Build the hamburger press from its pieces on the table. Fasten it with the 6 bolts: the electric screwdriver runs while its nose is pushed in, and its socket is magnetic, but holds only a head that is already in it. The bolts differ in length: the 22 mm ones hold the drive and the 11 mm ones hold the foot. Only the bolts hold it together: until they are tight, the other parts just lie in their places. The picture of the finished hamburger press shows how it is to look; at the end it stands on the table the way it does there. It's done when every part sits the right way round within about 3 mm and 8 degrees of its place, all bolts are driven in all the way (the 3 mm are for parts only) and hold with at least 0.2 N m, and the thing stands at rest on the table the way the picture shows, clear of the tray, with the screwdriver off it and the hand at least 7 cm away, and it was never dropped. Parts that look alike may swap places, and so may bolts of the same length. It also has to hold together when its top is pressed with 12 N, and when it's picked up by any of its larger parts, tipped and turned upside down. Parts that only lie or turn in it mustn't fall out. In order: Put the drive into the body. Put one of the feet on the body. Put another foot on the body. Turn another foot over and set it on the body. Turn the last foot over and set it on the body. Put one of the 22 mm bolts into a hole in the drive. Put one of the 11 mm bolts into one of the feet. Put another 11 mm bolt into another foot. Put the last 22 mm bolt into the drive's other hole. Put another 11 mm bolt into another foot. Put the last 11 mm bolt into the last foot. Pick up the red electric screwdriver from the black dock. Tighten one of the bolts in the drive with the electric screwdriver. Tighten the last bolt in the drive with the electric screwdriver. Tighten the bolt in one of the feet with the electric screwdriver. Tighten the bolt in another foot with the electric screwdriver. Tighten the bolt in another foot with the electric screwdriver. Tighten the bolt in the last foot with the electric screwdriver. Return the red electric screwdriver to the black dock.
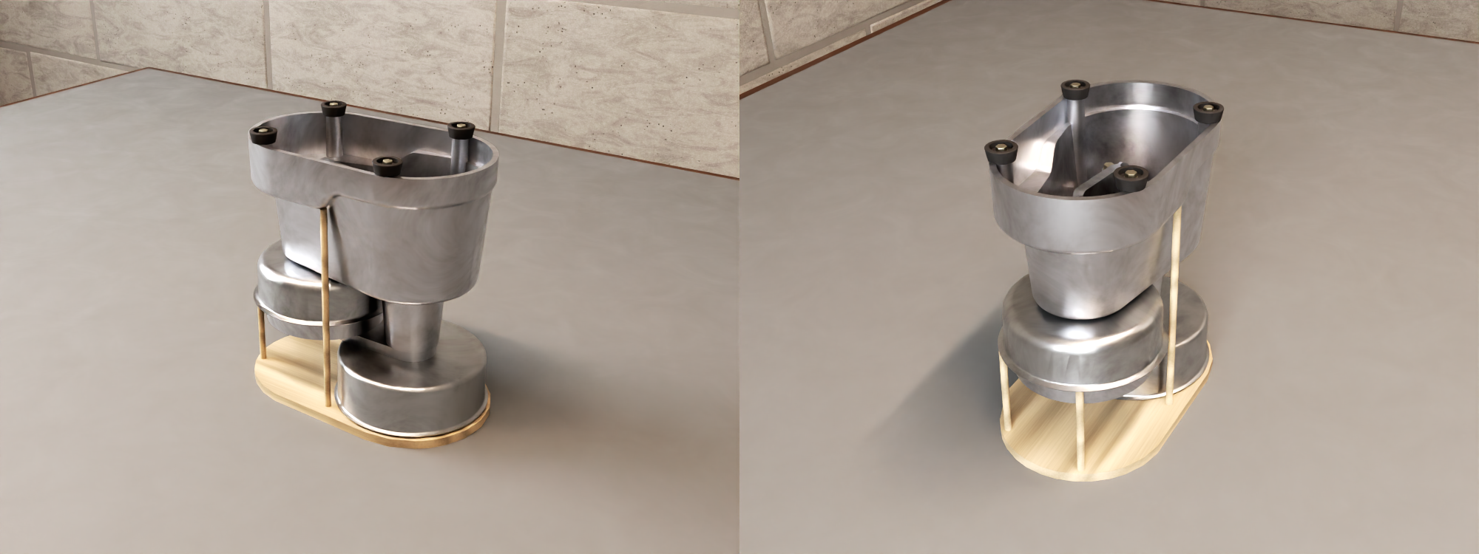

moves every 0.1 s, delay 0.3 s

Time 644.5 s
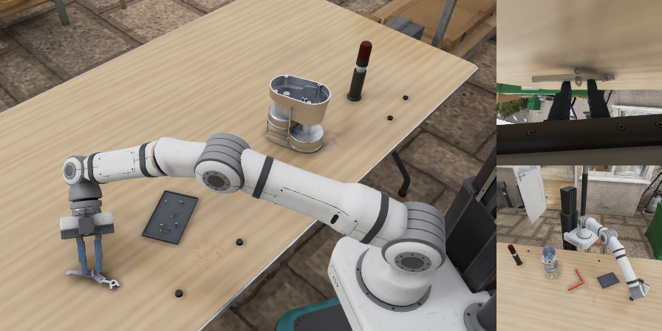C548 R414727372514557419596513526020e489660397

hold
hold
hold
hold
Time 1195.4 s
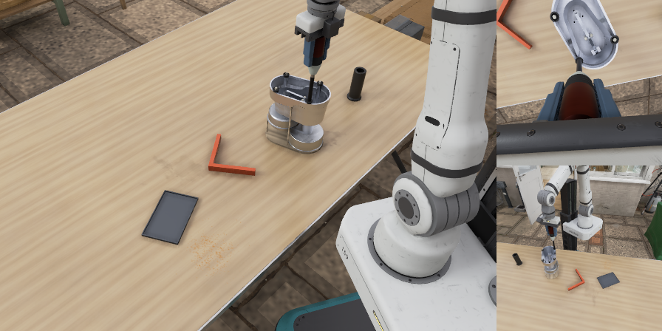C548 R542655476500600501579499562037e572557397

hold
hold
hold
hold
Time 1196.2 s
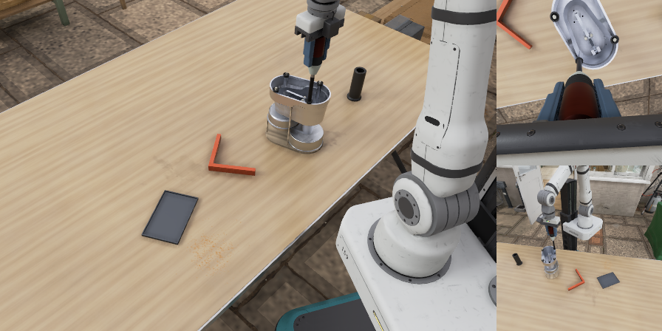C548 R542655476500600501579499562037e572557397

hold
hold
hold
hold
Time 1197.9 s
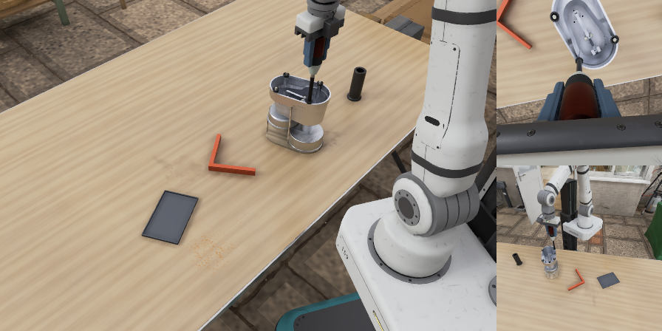C548 R542655476500600501579499562037e572557397

hold
hold
hold
hold
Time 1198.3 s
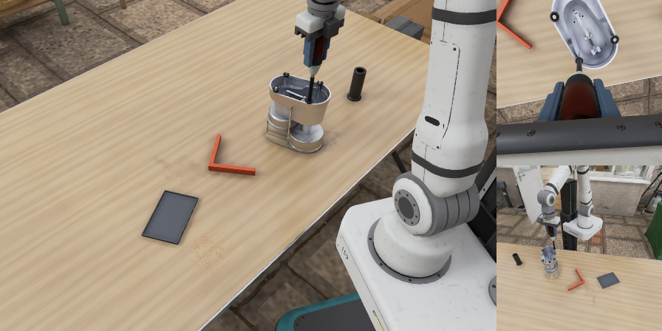C548 R542655476500600501579499562037e572557397

hold
hold
hold
hold
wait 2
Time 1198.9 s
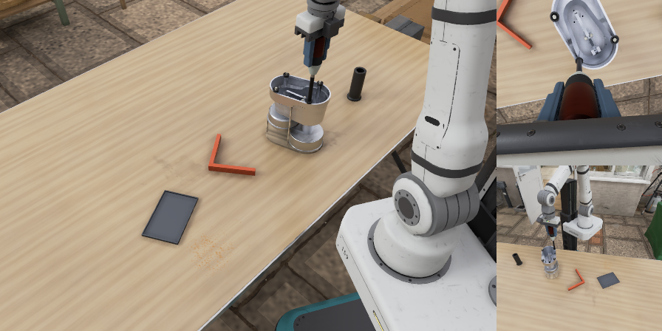C548 R542655476500600501579499562037e572557397

hold
hold
hold
hold
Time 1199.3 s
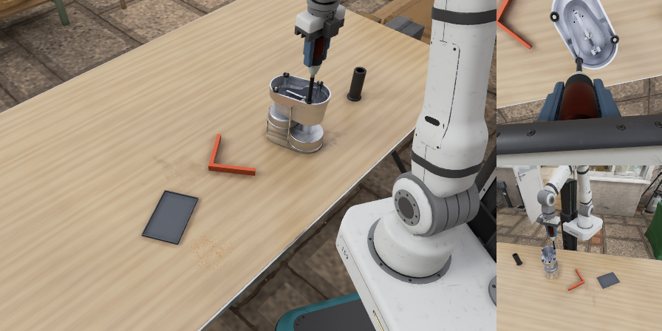C548 R542655476500600501579499562037e572557397

hold
hold
hold
hold
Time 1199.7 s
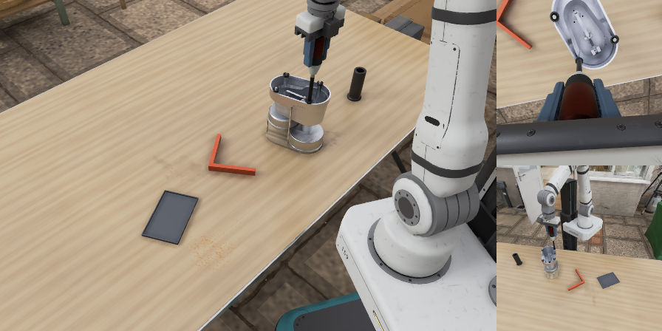C548 R542655476500600501579499562037e572557397

hold
hold
hold
hold
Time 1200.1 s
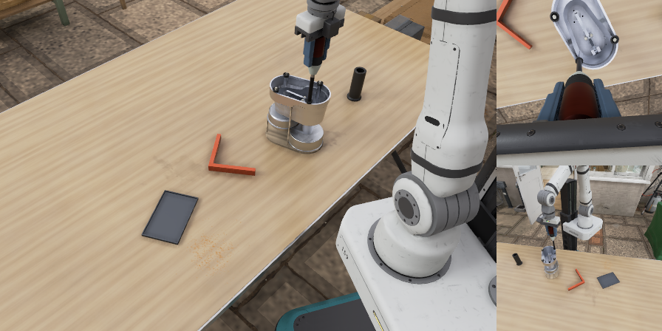C548 R542655476500600501579499562037e572557397

hold
hold
hold
hold
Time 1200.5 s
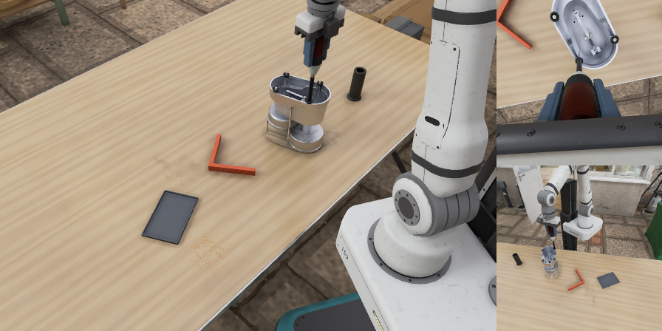C548 R542655476500600501579499562037e572557397

hold
hold
hold
hold
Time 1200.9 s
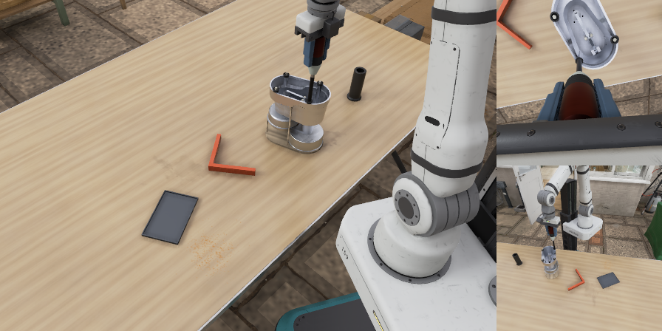C548 R542655476500600501579499562037e572557397

hold
hold
hold
hold
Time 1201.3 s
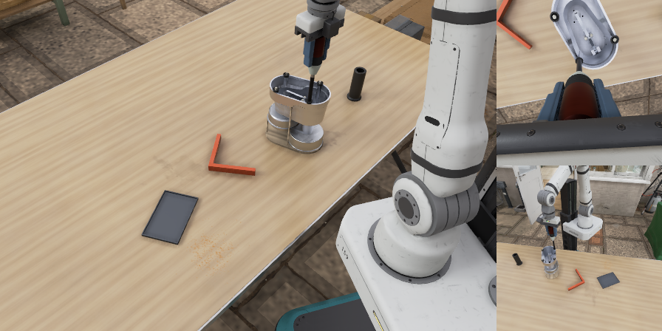C548 R542655476500600501579499561037e572557397

hold
hold
hold
hold
hold
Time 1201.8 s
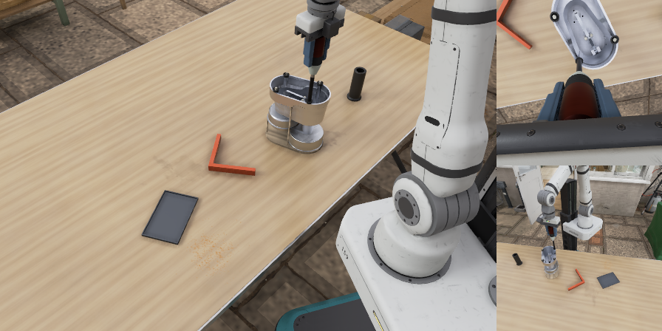C548 R542655476500600501579499561037e572557397

hold
hold
R500502500
R500501501
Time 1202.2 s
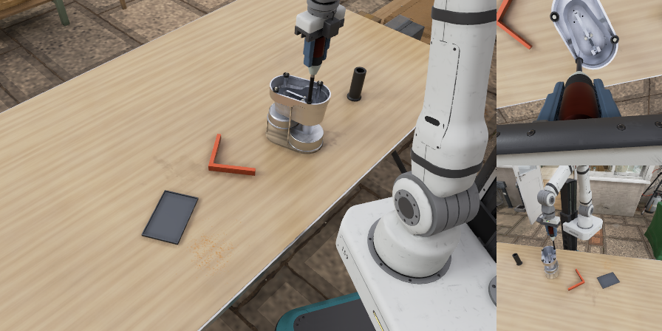C548 R542655476500600501579499561037e572557397

R500498500
R500496500
R499491501501502500500
R496484502500505500500
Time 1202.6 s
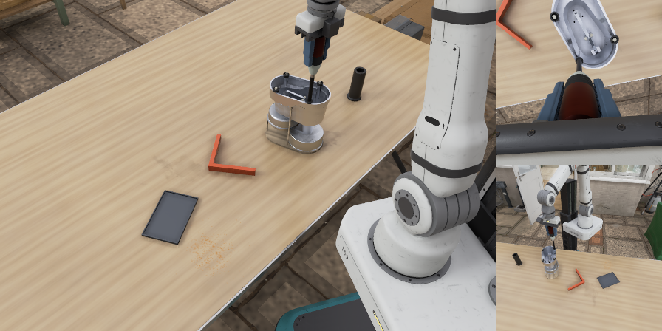C548 R542655476500600501579499561037e572557397

R487479507500510500500
R477478514500516500500
R467484521500520500500
R461493525500521501500
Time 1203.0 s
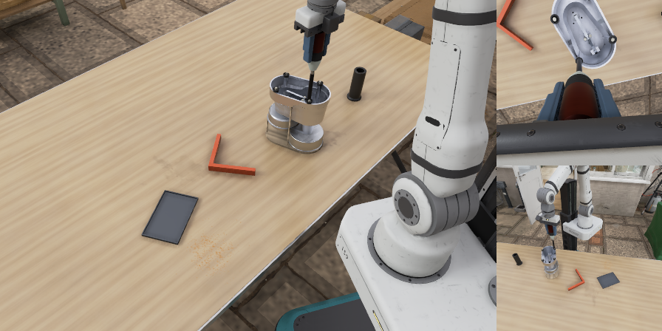C548 R541651477500600501581499559037e573557396

R463503524501521501500
R471511520501519500500
R483513512501514500500
R493511505500508501500
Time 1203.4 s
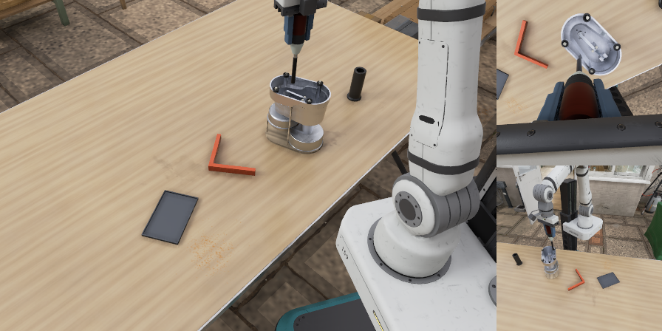C548 R528645485500600501594499535037e567560404

R499505501
R501501500500501500500
R500499500
hold
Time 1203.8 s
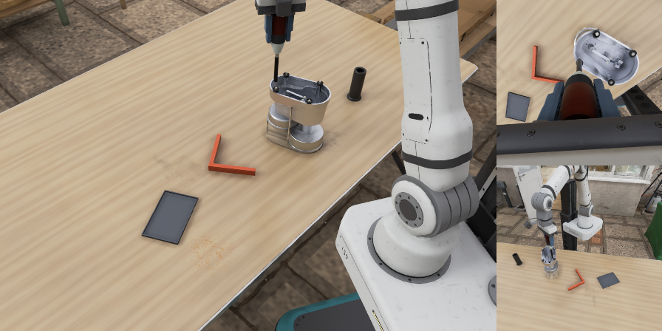C548 R520650490500600501599500514037e561564411

hold
hold
hold
hold
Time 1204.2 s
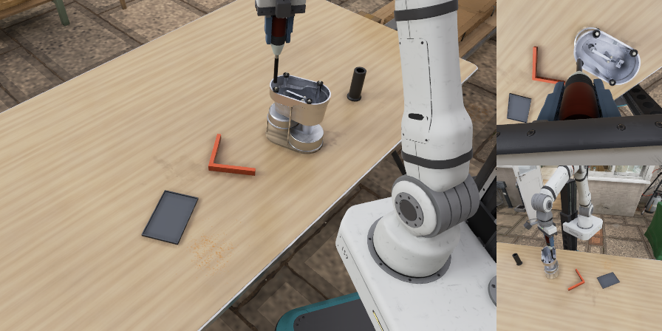C548 R520650490500600501599500514037e561564411

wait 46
R500499499500502500500
R500499499500505500500
R500500498501509500500
R501500497501513500500
R501500496500516500500
R501500496500517500500
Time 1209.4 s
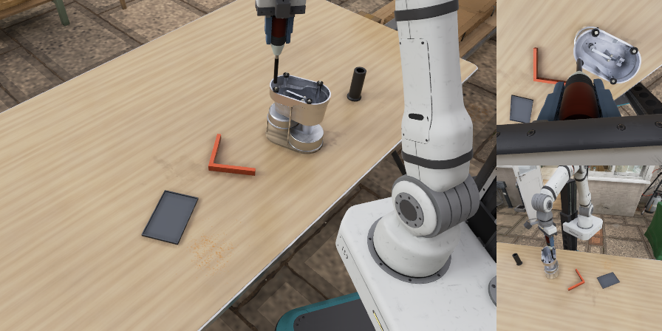C548 R520651490500600501600500509037e561564411

R501501496500517500500
R501501496500517500500
R501500497500514500500
R500501498500511500500
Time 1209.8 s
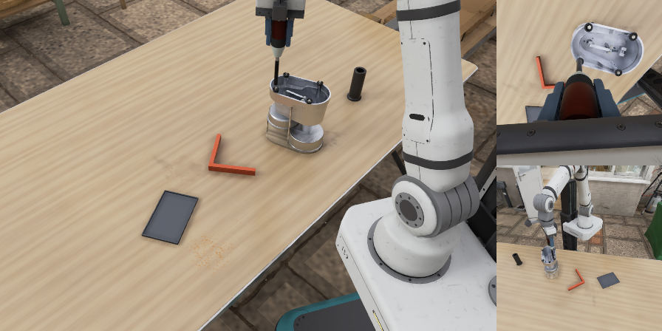C548 R520651489501600502599500485037e562564410

R500501499500506500500
hold
R500499500500501500500
hold
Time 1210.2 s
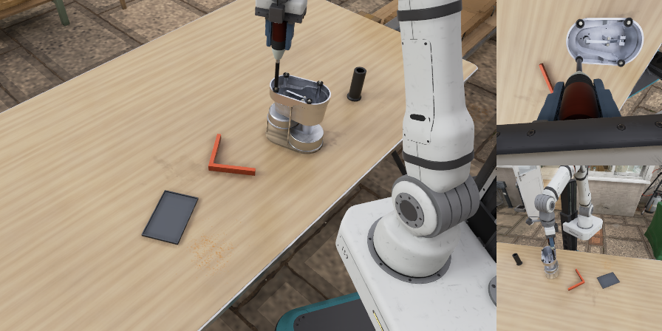C548 R520652488501600502595500468037e562563409

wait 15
R500499499
hold
hold
hold
hold
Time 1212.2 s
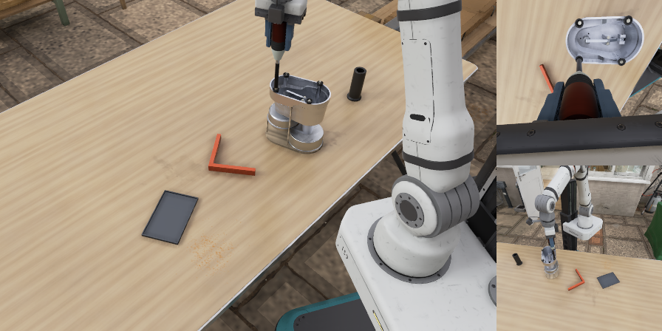C548 R520652487501600502594500465037e562563410

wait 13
R500500500
R500501500
hold
R500500499
hold
hold
R500499500
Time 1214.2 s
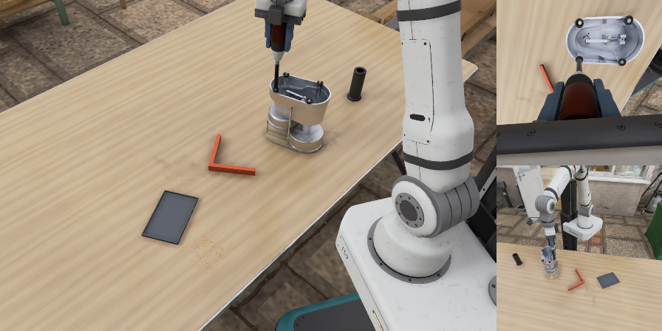C548 R520653487501600502594500465037e562563410

hold
hold
hold
hold
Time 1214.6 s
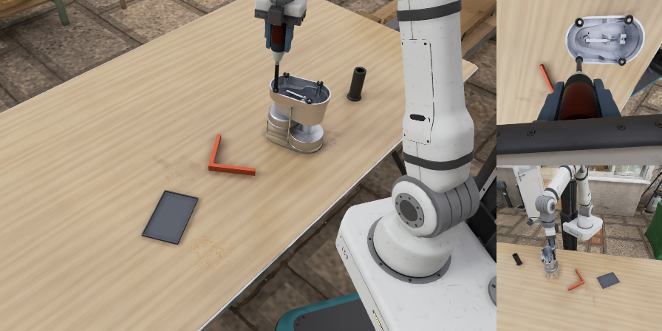C548 R520653487501600502594500465037e562563410

hold
hold
hold
hold
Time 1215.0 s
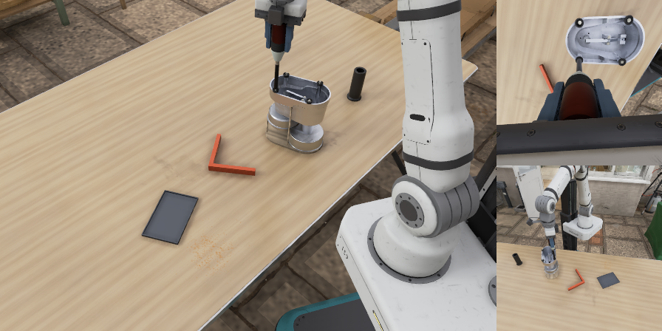C548 R520653487501600502594500465037e562563410

hold
hold
hold
hold
